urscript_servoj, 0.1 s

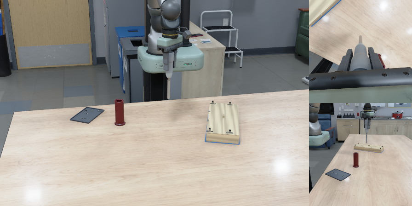R joints 34 29 34 101 -19 56 -33, 544 -74 277, 0 0 -100, 65 -76 0, 35. Torso joints 564. Base. Camera 2040 -420 771, -90 17 -39, 19 98 0
servoj([0.5979, 0.5070, 0.5970, 1.7588, -0.3383, 0.9833, -0.5734])
rq_move(174)
set_torso([0.564])
set_base([0.000, 0.000, 0.0000])

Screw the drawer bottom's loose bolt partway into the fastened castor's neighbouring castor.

servoj([0.4956, 0.5472, 0.6028, 1.7050, -0.3597, 1.0067, -0.3913])
rq_move(197)
